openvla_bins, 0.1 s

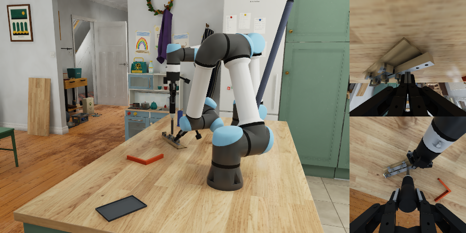R -12 -101 1620, -2 98 21, 11 22 -97, 33. L 13 123 1634, -62 69 36, -32 20 -93, 0. Camera 522, 1 -98 -21

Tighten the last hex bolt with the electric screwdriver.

127 127 127 128 128 128 70 128 128 128 128 128 128 0
